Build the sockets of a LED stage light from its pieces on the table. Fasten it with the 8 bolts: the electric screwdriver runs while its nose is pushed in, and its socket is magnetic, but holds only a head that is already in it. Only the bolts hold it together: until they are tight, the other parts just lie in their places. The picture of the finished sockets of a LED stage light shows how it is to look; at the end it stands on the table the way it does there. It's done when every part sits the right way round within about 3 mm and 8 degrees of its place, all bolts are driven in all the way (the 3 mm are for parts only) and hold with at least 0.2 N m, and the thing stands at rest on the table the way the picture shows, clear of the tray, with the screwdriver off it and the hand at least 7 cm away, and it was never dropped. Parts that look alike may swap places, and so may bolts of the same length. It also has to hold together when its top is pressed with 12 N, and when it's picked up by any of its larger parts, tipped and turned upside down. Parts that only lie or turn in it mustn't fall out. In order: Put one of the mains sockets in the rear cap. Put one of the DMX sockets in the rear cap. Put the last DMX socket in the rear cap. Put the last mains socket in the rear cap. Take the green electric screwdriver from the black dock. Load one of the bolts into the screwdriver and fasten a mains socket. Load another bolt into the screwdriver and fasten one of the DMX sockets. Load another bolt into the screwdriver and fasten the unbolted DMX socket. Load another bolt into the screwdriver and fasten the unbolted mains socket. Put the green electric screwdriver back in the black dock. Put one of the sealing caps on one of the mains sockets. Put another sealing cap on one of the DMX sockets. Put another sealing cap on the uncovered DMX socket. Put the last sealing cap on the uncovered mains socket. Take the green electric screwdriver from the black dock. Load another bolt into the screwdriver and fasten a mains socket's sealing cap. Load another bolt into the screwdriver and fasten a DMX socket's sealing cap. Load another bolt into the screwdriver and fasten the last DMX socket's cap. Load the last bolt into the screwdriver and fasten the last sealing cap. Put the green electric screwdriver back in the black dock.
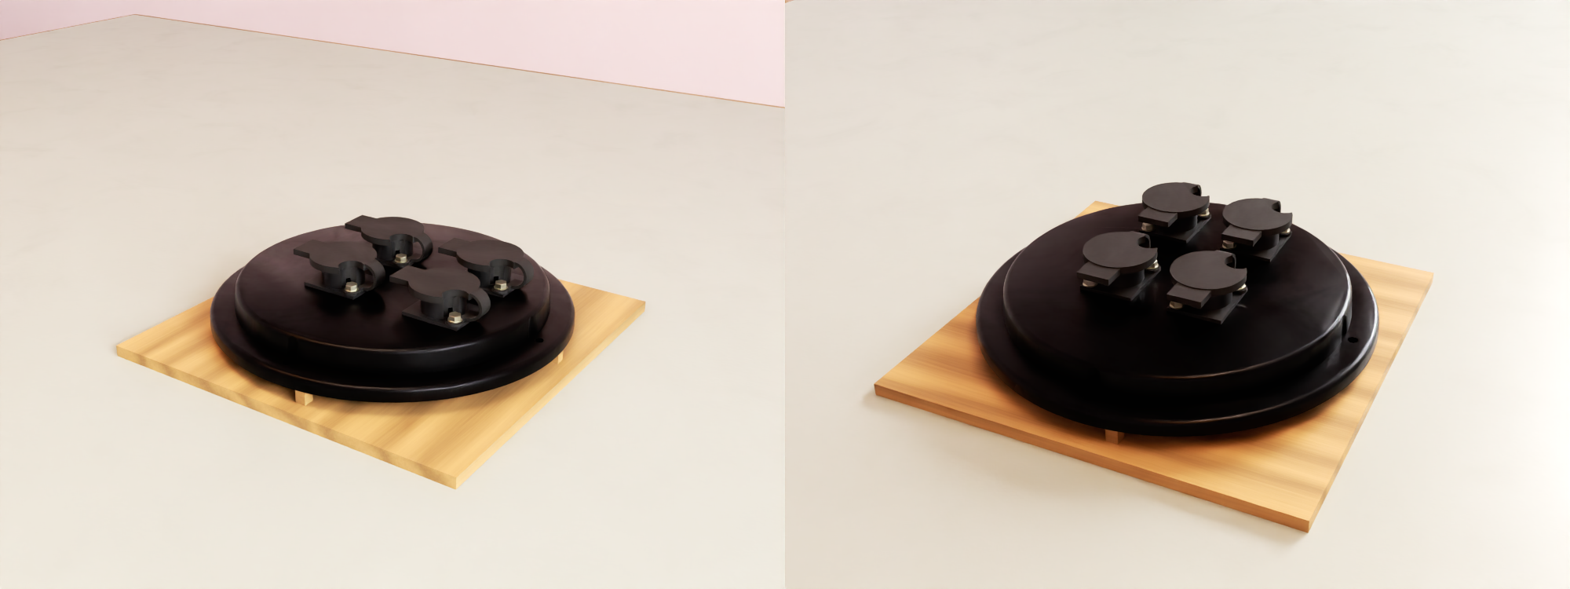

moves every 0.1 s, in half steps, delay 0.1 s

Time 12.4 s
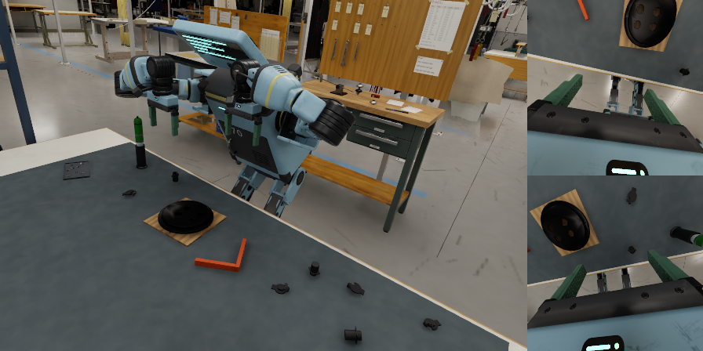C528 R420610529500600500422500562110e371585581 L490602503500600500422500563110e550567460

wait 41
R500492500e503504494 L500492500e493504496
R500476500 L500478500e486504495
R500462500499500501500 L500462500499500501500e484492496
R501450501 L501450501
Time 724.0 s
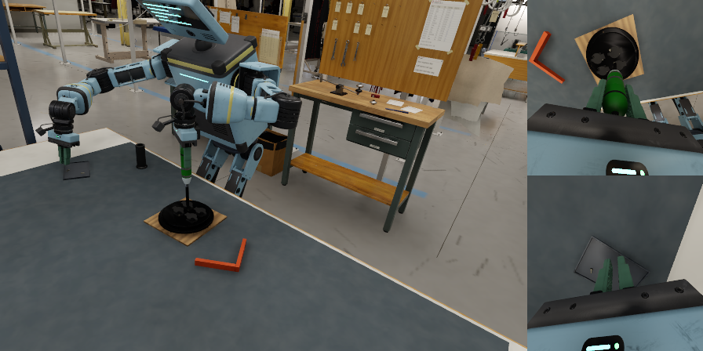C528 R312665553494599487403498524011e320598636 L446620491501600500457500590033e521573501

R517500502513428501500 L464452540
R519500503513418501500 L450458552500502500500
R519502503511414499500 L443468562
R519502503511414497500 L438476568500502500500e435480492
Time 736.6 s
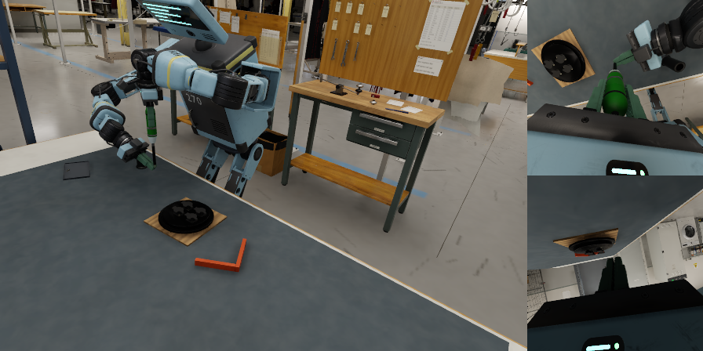C528 R408649531581548466539499592001e332610619 L408605530501600500463500593033e478562502

R500492500
R500500500500500500500 L500500500
hold
hold
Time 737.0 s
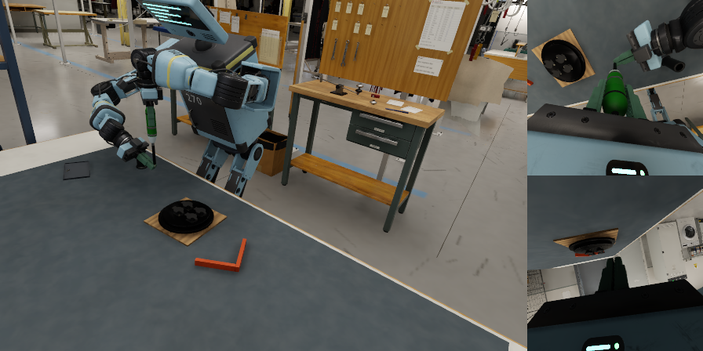C528 R408649531581548466539499592001e332610618 L408605530501600500463500593033e478562502

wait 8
L500498500
hold
hold
hold
hold
L500498500500510500500
L499500499500526500500
R500498500 L499500499500538500500
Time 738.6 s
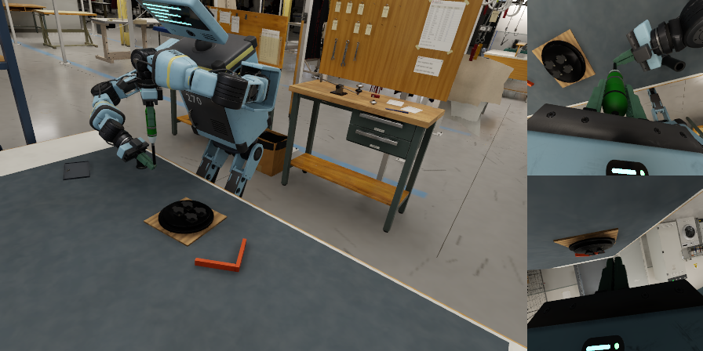C528 R408649531581548466539499592001e332610619 L408605530501600500468500595033e478563502

L503500500500542500500
L504498501500542500500
L504498504500542500500
L502498504499542499500
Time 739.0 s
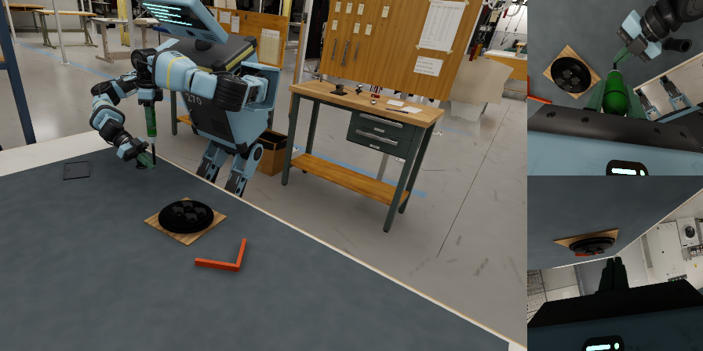C528 R408649530581548466539499592001e332609618 L408605530500600501499499600033e478564501

L499498504500542497500
L494500503501542496500e493498502
L496498502501542499500
L497498500503540500500
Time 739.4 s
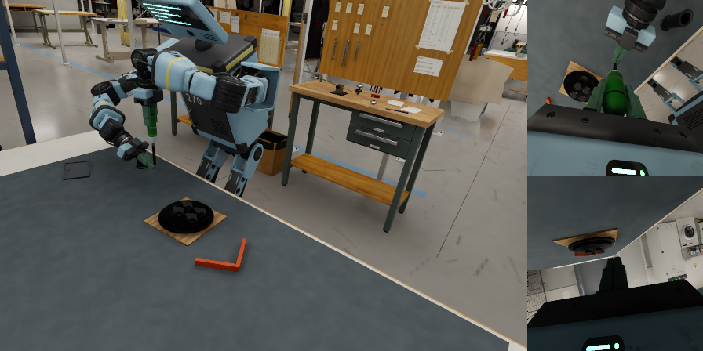C528 R408649531581548466539499592001e332609618 L408605531502600500532500595033e477564502

L501498499501540501500
L501498499503542500500
L501498501500542500500
R497500500 L503498503500532500500
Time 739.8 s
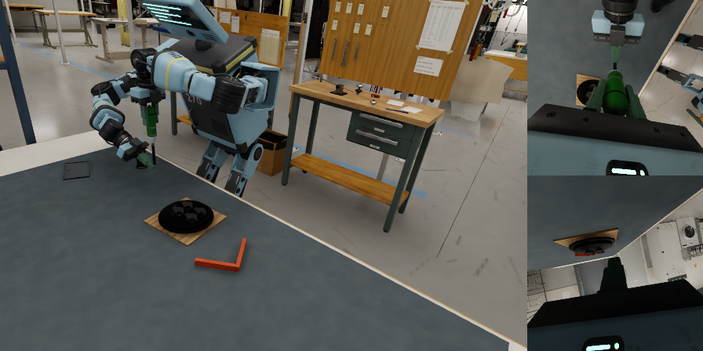C528 R408649530581548466539499592000e332609618 L408605530501600501560499580033e477566502

L501498501500514500500
hold
hold
hold
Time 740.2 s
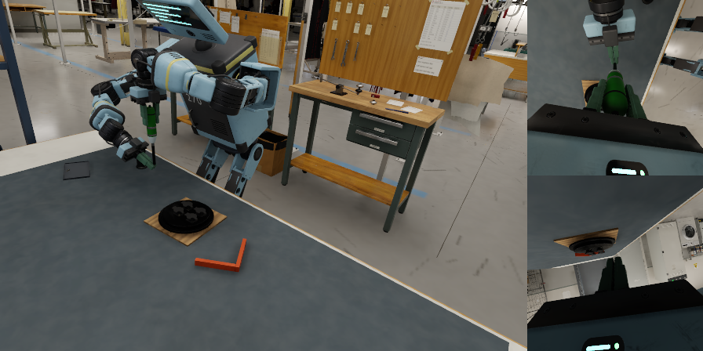C528 R408649530581548466539499592001e332610619 L408605531501600500568499573033e477567501

L501498501
hold
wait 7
R500498500 L500498500500492497500
R500496503 L501498499500468497500
